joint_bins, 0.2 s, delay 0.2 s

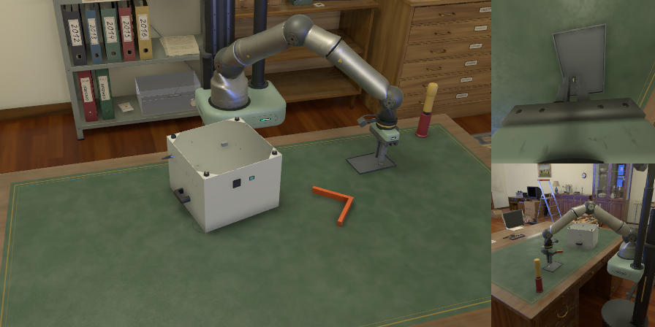R joints -26 51 23 77 -21 56 -37, 517 401 43, -1 0 -100, -100 -2 1, 12. Torso joints 432. Base. Camera 1849 -495 1065, -78 25 -57, 29 96 2

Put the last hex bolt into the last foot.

128 130 127 129 127 125 128 28 128 128 128 128
